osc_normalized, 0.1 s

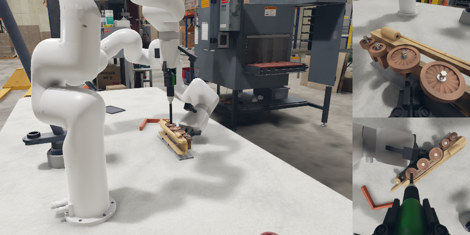R 416 56 1012, 1 0 -100, -65 -76 0, 34. L 443 -11 790, -72 -55 -41, -60 80 0, 3. Camera 37 -1019 1201, 34 90 -29, 94 -35 -1

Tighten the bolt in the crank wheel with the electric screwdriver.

[0.000, 0.000, -0.007, 0.000, 0.000, 0.000, 1.00, 0.000, 0.000, 0.000, 0.000, 0.000, 0.000, 0.86]
